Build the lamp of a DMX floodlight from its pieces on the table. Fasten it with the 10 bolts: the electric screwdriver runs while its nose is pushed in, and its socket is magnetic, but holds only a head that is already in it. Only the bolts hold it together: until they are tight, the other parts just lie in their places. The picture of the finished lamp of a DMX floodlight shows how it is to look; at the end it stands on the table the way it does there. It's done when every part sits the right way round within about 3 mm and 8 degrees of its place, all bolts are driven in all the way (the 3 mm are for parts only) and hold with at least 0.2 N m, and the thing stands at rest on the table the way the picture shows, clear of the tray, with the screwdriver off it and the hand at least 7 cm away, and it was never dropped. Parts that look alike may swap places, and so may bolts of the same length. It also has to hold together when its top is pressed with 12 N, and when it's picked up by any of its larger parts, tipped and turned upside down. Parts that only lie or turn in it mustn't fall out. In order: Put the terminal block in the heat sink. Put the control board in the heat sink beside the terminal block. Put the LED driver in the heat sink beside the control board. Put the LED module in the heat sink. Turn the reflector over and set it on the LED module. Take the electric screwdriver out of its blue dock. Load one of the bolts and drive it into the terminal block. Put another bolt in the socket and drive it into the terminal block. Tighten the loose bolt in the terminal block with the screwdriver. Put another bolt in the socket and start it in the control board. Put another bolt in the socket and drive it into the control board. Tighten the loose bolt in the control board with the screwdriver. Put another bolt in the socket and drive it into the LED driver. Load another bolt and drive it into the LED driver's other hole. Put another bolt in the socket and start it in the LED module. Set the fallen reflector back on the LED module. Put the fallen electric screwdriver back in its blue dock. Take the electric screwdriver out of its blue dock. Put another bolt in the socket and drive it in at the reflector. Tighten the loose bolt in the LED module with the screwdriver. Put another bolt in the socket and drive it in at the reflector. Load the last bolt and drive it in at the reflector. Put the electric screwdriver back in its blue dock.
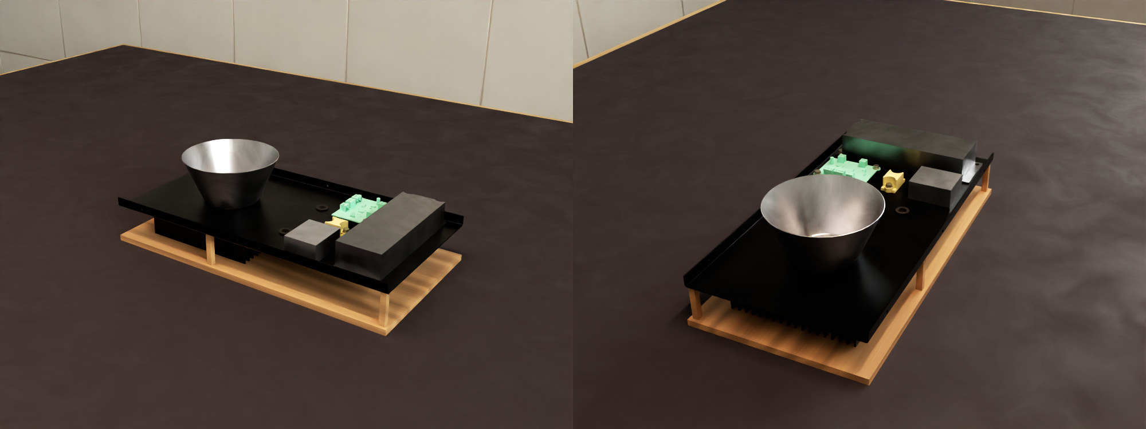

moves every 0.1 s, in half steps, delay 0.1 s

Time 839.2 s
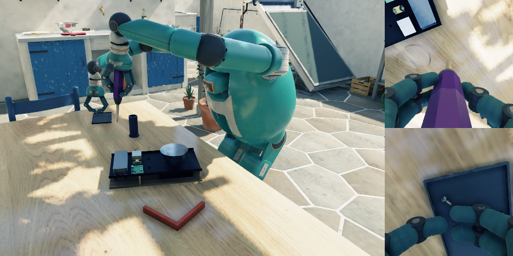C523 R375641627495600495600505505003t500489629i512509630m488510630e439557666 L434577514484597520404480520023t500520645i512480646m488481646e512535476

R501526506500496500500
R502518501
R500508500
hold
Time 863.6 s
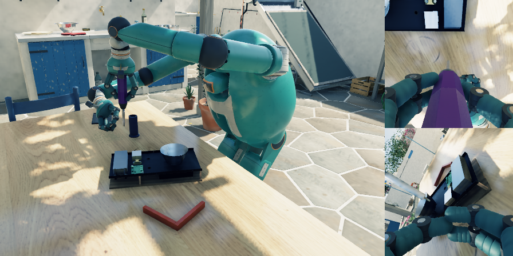C523 R422618533551529419442581492000t500494628i512506630m488506630e440594637 L441581509491597521401495485023t500520645i512480646m488481646e515536472

R470504597551516481500 L602510471484500492500
R470508597553518482500e489434557 L601512473484500492500
R471508596551520483500 L601512473484500492500
R473510597551524483500 L601516470484500492500
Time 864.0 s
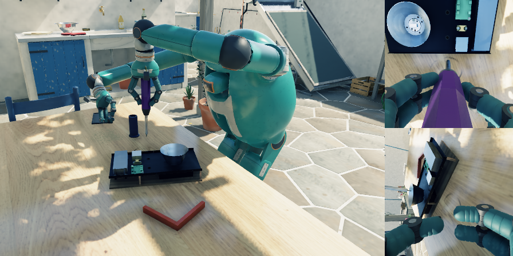C523 R415619553547550427453584528010t500486629i512513630m488513631e438582651 L462584503496599509401497485023t500520645i512481646m488481646e530534461

R473508597550526485500 L591524474486502493500e562492471
R472510598551528488500 L574536479490502493500
R471514596549530491500 L541546489495500497500
R472520594549532491500 L514552497
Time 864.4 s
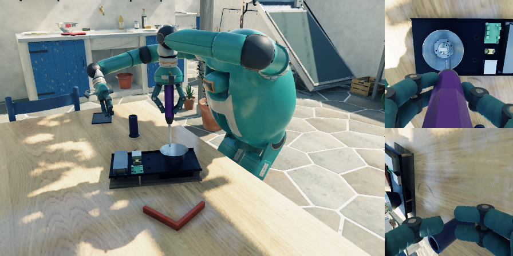C523 R409621572542568440469573561011t500486629i512513630m488514631e438570660 L480588498500600500401500486023t500520645i512481646m488481646e543533455

R471518596548534493500 L500538500499500497500t500485494
R472520594547536497500 L499522502
R473526592546538499500 L499508502
R474530591545538501500
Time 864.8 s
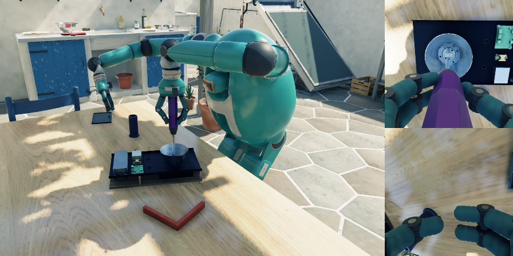C523 R402626596532586461494543590011t500486629i512513630m488514631e440562667 L484598497501600498401501486023t500520645i512481646m488481646e543537454

R473532590543540504500
R473534585539540506500
R475536579536538507500
R481534566529530507500
